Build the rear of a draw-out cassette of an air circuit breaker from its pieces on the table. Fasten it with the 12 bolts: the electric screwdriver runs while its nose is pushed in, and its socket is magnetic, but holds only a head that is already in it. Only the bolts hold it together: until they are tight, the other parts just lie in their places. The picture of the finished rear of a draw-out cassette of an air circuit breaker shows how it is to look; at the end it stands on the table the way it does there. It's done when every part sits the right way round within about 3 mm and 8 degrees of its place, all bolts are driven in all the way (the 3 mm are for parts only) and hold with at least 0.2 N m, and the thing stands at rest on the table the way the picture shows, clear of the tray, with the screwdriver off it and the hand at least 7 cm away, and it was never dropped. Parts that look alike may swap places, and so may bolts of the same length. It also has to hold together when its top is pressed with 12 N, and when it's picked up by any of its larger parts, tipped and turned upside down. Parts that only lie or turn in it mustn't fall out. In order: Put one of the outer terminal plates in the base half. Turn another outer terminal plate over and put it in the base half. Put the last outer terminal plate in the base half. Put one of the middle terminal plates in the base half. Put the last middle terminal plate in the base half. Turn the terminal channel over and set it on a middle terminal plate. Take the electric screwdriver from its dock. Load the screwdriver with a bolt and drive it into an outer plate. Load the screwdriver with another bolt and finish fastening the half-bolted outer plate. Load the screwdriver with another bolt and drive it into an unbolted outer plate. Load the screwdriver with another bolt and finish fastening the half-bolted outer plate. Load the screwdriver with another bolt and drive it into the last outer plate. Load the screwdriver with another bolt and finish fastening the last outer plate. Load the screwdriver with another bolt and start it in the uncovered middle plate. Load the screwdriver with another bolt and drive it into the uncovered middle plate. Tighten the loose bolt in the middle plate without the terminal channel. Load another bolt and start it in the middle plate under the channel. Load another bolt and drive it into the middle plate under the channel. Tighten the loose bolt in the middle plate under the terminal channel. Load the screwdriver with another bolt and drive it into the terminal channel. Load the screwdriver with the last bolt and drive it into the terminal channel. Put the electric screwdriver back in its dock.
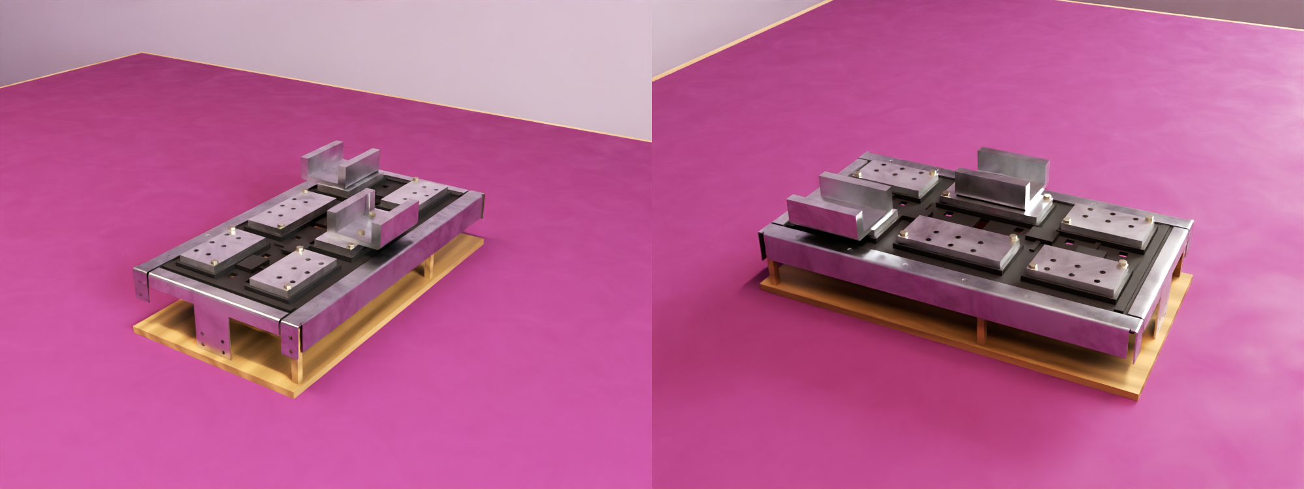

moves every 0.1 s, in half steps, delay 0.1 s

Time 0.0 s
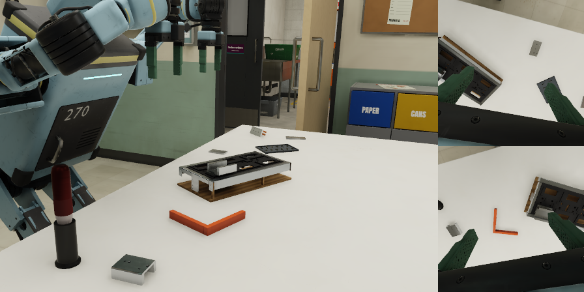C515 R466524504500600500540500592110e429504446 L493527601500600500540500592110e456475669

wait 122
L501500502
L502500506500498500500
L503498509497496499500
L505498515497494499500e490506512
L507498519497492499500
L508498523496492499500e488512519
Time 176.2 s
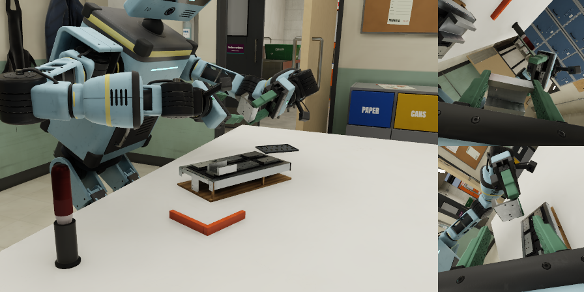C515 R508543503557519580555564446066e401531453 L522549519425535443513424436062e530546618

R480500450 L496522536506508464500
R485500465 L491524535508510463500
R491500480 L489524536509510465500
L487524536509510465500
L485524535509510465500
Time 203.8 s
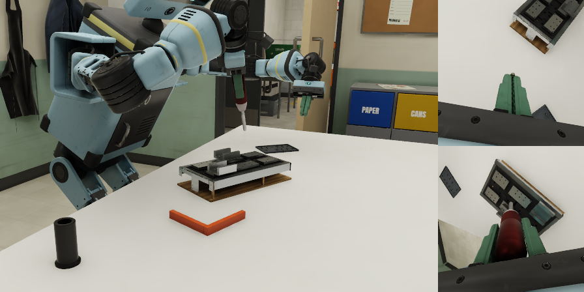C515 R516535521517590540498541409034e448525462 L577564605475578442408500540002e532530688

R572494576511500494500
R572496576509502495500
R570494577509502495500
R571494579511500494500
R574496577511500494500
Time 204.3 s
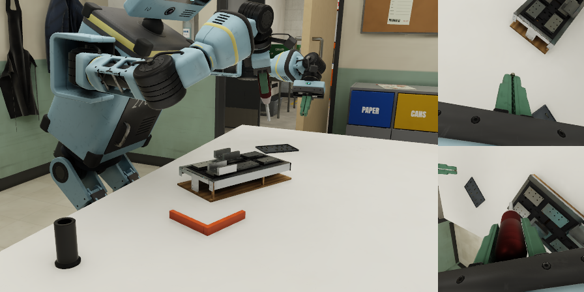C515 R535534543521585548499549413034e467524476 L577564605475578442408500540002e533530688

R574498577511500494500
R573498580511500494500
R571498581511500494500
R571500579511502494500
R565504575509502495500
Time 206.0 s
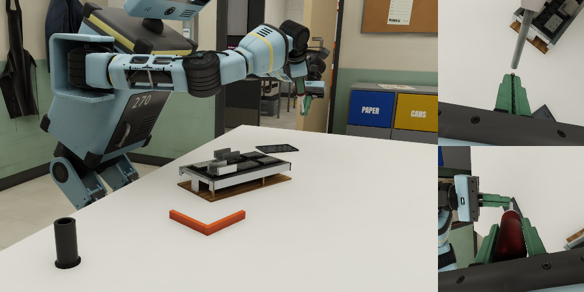C515 R567538583526575561503562422034e489523515 L577564606475578442408500540002e533530688

hold
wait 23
L498498494
L499494490
L499494490
L498494494
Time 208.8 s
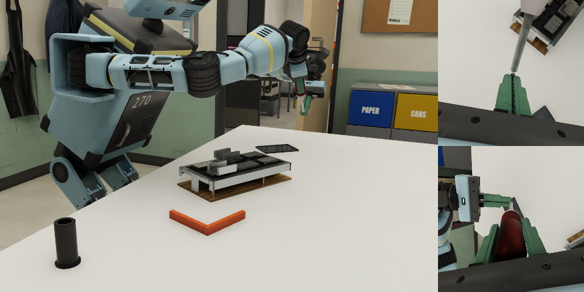C515 R567538583526574561503563422034e489523515 L577564604475578442408500540002e533530687

hold
L497496499
hold
L499496498
hold
hold
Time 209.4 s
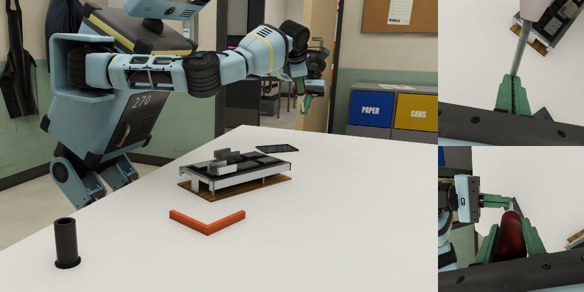C515 R567537583526574562503563423034e489523514 L576563604475578443408500540002e533530687

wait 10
L500498500
L501496502
hold
L499496498
L499494496
L496492495
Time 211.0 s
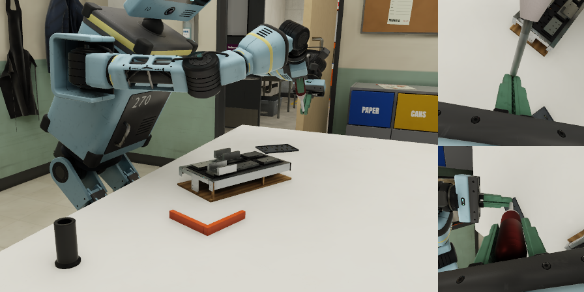C515 R567537583527574562503563423034e489523514 L576563604475578443408500540002e533529687

L495492493
L495490491
L495490493
hold
L497496497
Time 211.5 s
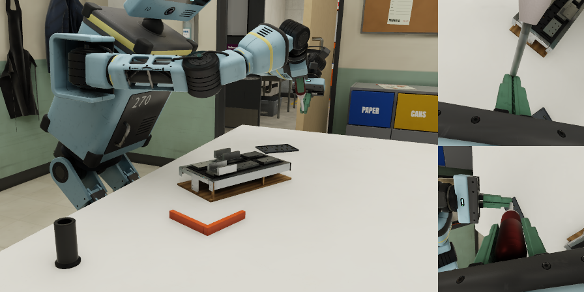C515 R567537582526574562503563423034e489523514 L576562603475579443408500540002e533529686

L500502500
L501502502
hold
hold
hold
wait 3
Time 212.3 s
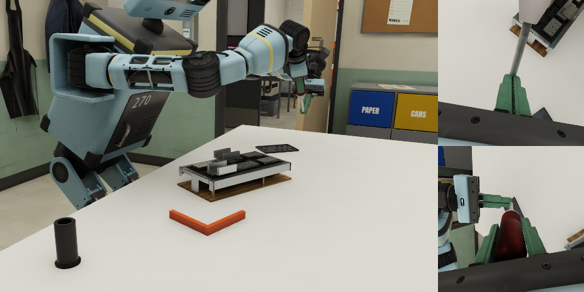C515 R567537583526574562503563423034e489523514 L576562603475578443408500540001e533529687

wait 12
L497500499500500500514
L497500499500500500511
hold
hold
L501500502
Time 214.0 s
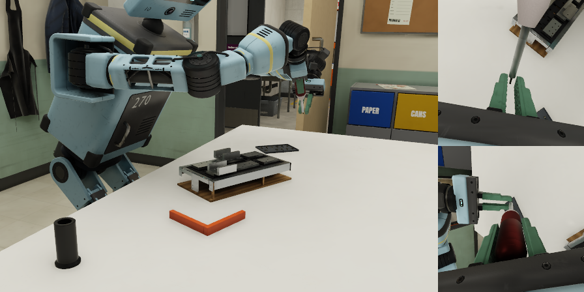C515 R567538583526575561503563422034e489523515 L576562603475578443408500540012e533529687

L505496507
R499496496 L505488513503498501500
R495492493 L505482526504496501500
R488488485498500501500 L501484538509492501500
R473484471492500503500 L493492551516488503500
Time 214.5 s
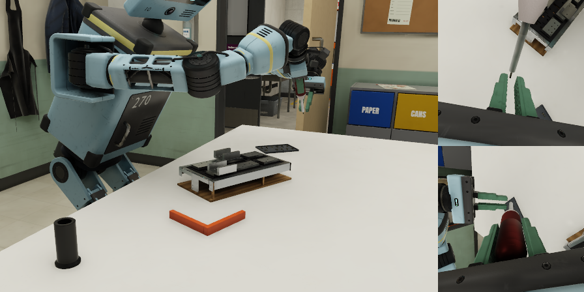C515 R567537582526574561503563422034e489523514 L577560606476579444408499539012e533528688

R455482459489500504500 L482504562522484503500
R438484446486500507500 L471518568526480501500
R423492438483500510500 L462532567529476503500
R415498439481500511500 L458540562528476501500
R411502441480500509500 L457546558528476501500
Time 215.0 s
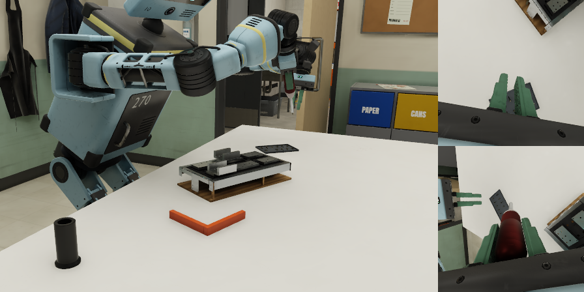C515 R554534570523582552500553415034e484520501 L571562622482589457403491521012e526525699

R407506442478500510500 L457548553525476499500
R405510443479500512500 L456550550525476499500
R403514441479498512500 L457554547527474497500
R402516439479498512500 L460560544526474495500
R404516441479500512500 L464562541526474495500
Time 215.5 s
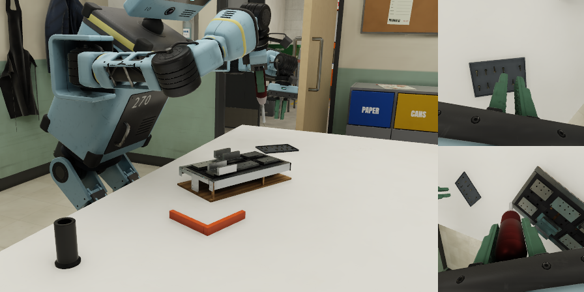C515 R529536554515593534496535406034e474519484 L559576636491597477401489495012e517526710

R407516442479500512500 L467564537523476494500
R406518444479500512500e444472450 L475566530521476494500
R407522446480500509500 L482564521518480496500e502506499
R409526448480500509500e440476458 L490554514513486495500
R417530453481500511500e443472465 L498538507507492495500e502502495
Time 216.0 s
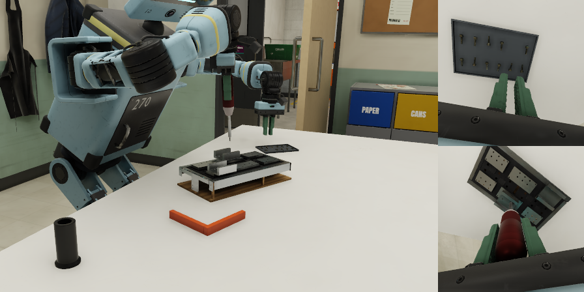C515 R504542538507599515494515401034e460515470 L550594645498600497404497472012e514529713

R428538460483500510500 L495530504504496499500
R445538471487500507500 L500514500
R464542481491500505500 L498512501
R484528491
R495518498
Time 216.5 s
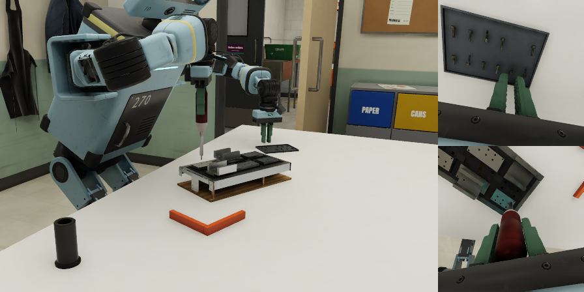C515 R488552528501600501493501400034e449514463 L550600646500600500405500468012e514529713

R499510498
hold
hold
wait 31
L501502497500502500500
L502506495500504500500
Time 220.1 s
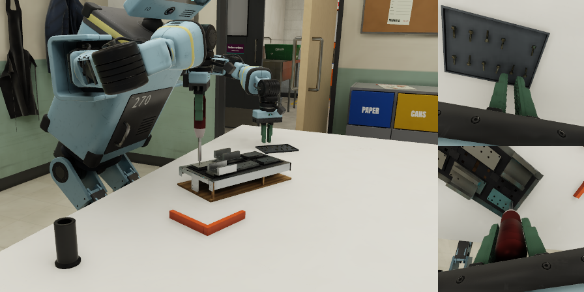C515 R487555528500600501493501400034e448516462 L550600646500600500405500468012e514529713

R500500500 L503510490500508500500
R499502498 L503514486500512500500
R499504496 L505516483500512500500
R499504498 L503516484500512500500
R499504498 L503514490
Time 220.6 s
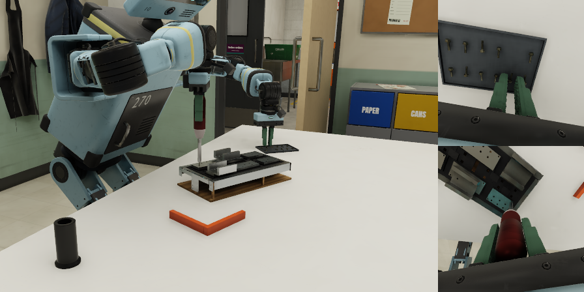C515 R487556527500600501493501400034e448517462 L551603643500600500403500475012e516531710

R500502500498500501500 L501510496
R500500500
L500500500500502500500
L500500500
hold
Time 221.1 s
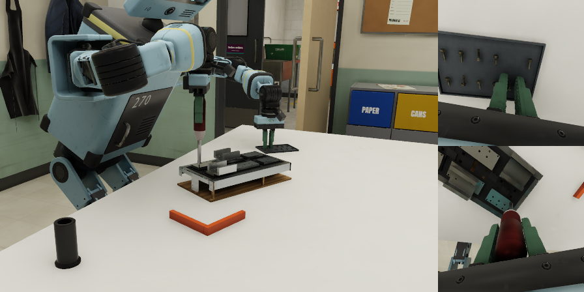C515 R487556527500600500493500400034e448517462 L551606642500600500402500479012e518532709

hold
hold
hold
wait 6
L500500500500500500495
R498502501
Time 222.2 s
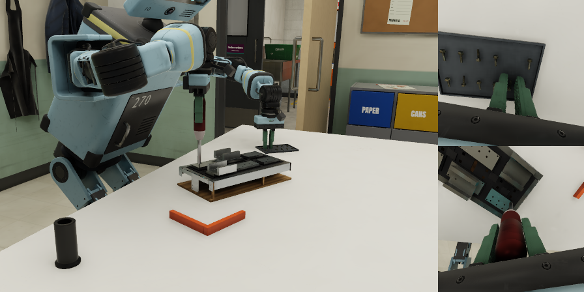C515 R487556527500600500493500400034e448517462 L551606642500600500402500479012e518532709

R498506501 L500498500
R500508500
R500508500
R500508500 L499500504
R499510498 L498502507
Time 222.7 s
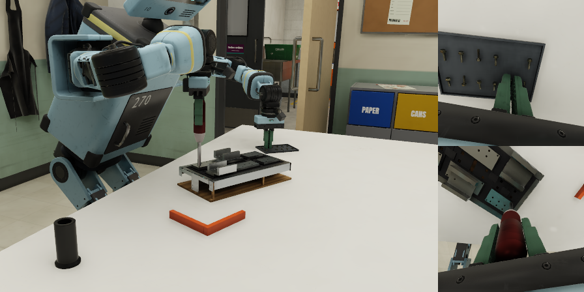C515 R487558527500600500493500400034e448518462 L551605642500600500402500479005e518532709

R499512498
R499512498 L499502503
L500504500
L500504500
L500504500
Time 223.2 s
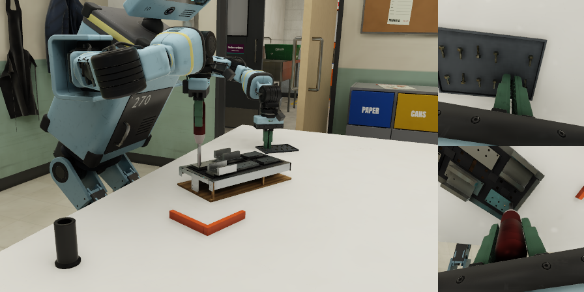C515 R487559527500600500493500400034e447519462 L551606643500600500402500479005e517532710

L500504500500500500495
R500508500
R500508500499500503500
hold
hold
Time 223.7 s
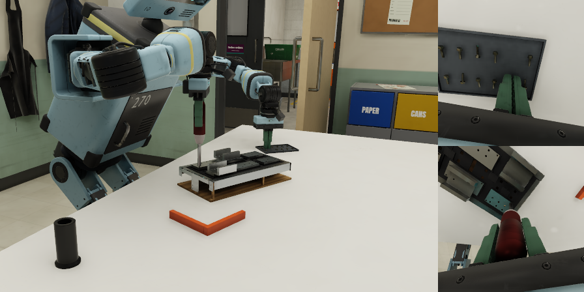C515 R487559527500600500493500400034e448519462 L551606643500600500402500479002e517532710

hold
hold
hold
hold
hold
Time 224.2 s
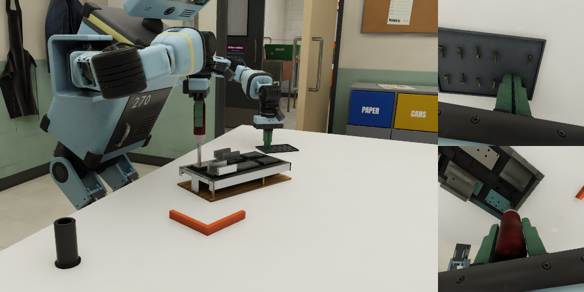C515 R487559527500600500493500400034e448519462 L551606643500600500402500479002e517532710

hold
hold
hold
hold
hold
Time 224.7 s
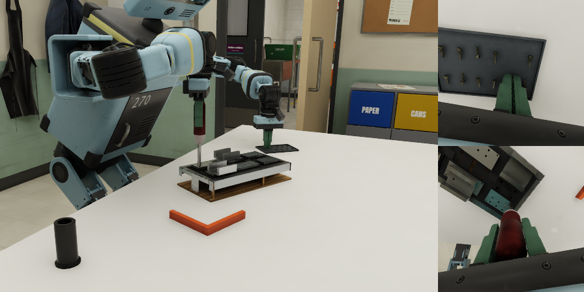C515 R487559527500600500493500400034e448519462 L551606643500600500402500479002e517532710

hold
hold
hold
hold
hold
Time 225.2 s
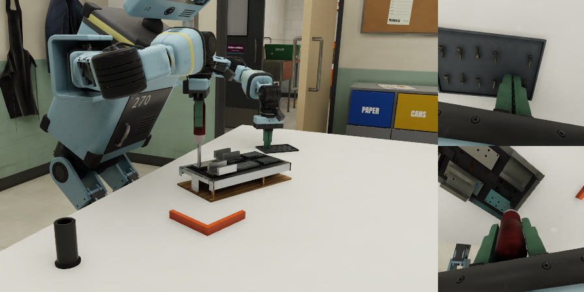C515 R487559527500600500493500400034e448519462 L551606643500600500402500479002e517532710

hold
hold
hold
hold
L502502499
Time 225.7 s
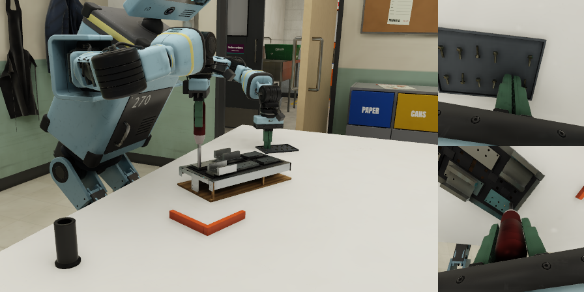C515 R487559527500600500493500400034e448519462 L551606643500600500402500479002e517532710

R500508500 L502498499
R500510500 L502490499
L502478499
L502472499
R499508498 L502472499
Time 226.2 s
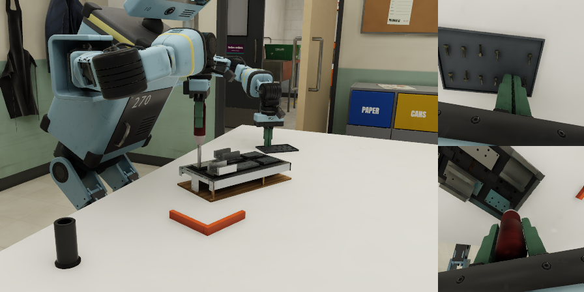C515 R487560527500600500493500400034e448519462 L551603643500600500402500479002e517531710

L502476499
L499482498
L499488498501492502500
L500494500501474502500
L500500500500452500500
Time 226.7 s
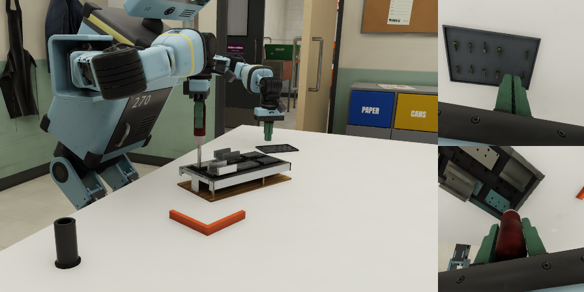C515 R487560527500600500493500400034e448519462 L551598643500600500403500474002e516530710

L500502500500430500500
L500502500500416500500e501496502
R499508498e497498499 L500500500500410500500
R500508500 L500500500500408500500
L499500498500408500500
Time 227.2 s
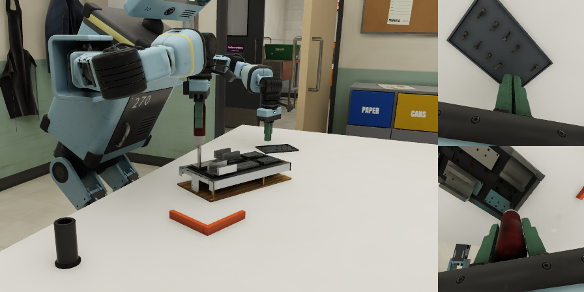C515 R487560527500600500494500400034e448519462 L551597643500600500444500417002e516529711

L499504498502408499500
L502500499502408499500
L500500500500408500500
R500508500 L500500500500406500500
R500510500 L500500500500414500500
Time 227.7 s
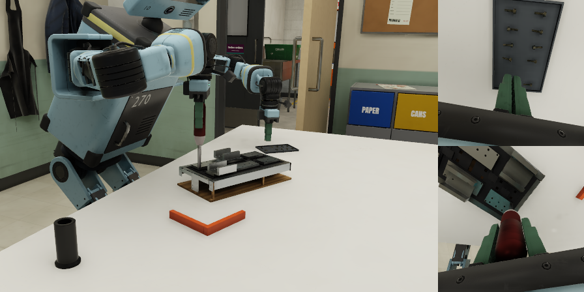C515 R487560527500600500493500400034e448519462 L551598643500600500527500404002e516530710

L500498500500432500500
R499510498 L500500500500454500500
L500500500500478500500
hold
hold
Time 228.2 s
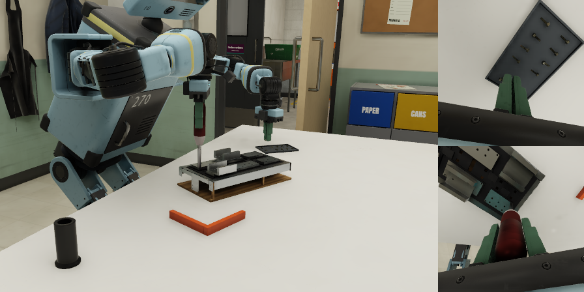C515 R487560527500600500493500400034e448519462 L551598643500600500566500425002e516531711

hold
hold
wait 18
R499508498 L505498496498498501500
R499502498 L511496490495496504500
R500492500 L520488480491494505500
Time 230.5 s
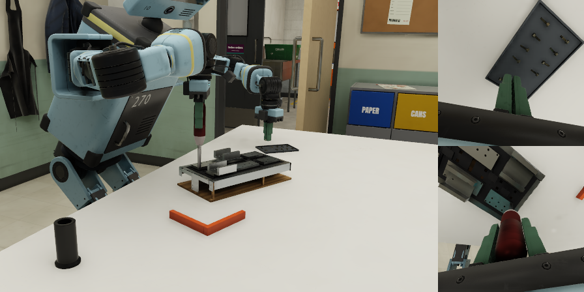C515 R487560527500600500493500400034e448519462 L551597643500600500567500425002e516530711

R500480500 L532480470486490507500
R506466504502500499500 L542472462481486511500
R517450511506500498500 L547466458477482513500
R533448520509500495500 L548464451476482515500
R553452530513500493500 L550462448474482516500
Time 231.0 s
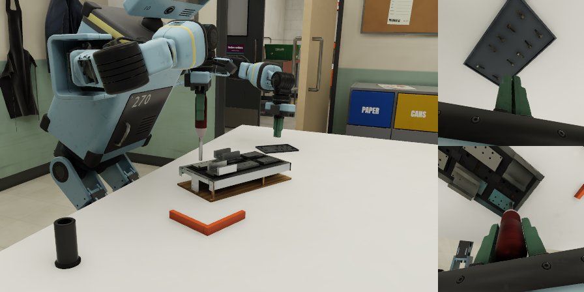C515 R489553528500600502493502400034e449515463 L560591635493599485575495434002e520531706

R571458538516500492500 L547460447474482516500
R584464546518500491500 L544456446476482517500
R589468553520500491500 L539454443477482519500
R590472555522500490500 L533452444477482519500
R592474554521500488500e546500539 L525450444477484519500
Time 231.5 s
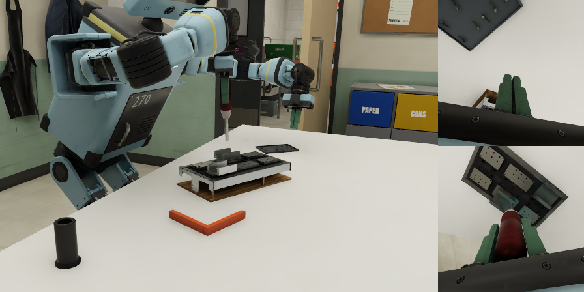C515 R508542540506598517494518402034e461513471 L573580620482590460586494449002e527532696

R594476556521500488500 L515448446481486517500e518492468
R595478557521500488500 L507452453486490514500
R592480556521500488500 L501460466489492510500
R592482556521502488500 L496474478494496506500
R596482559522502490500 L498482488
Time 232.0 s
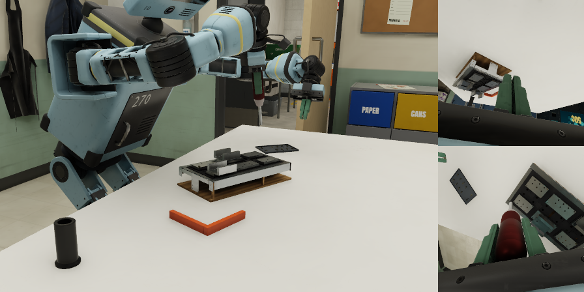C515 R532537555515592536497537407034e473514484 L577567607476579444591500460002e532531688

R594486560522500490500 L498492494
R592490561521500488500
R587494560521500488500
R577502560519500489500
R562510554516502490500
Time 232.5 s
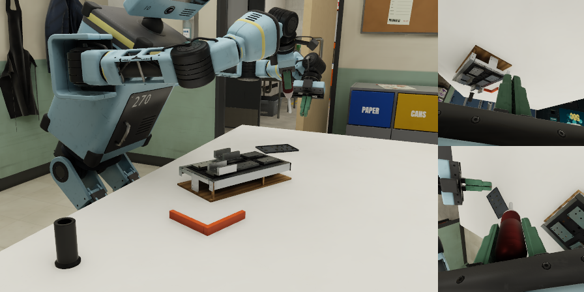C515 R557534572522582554500555416034e484516502 L576565605475578443592500460002e532531687

R546514545513502493500
R530512532509500495500
R515510518
R505508507
hold
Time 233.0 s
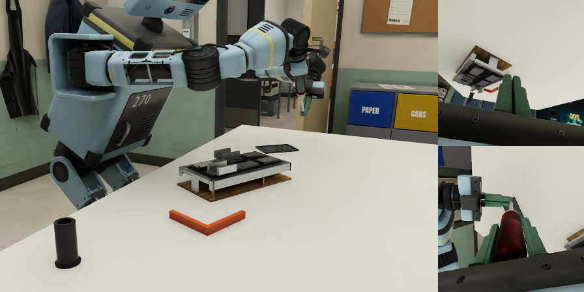C515 R568537583526575561503563422034e489519514 L576565606475578443592500460002e532531687

L500498500
hold
hold
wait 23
L501498497
L500494494
